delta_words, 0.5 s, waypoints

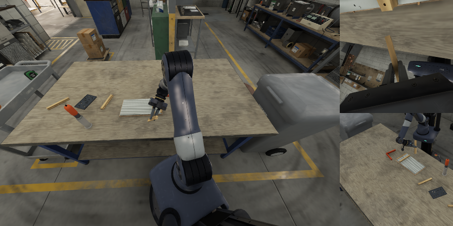R -110 597 411, -36 59 -73, 86 50 -2, 13. Base. Camera 688, 0 80 60, 100 0 0

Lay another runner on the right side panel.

R left 2 up 13 away 2 tipnear 20 cw 7 tipright 18 close 13 B500500500
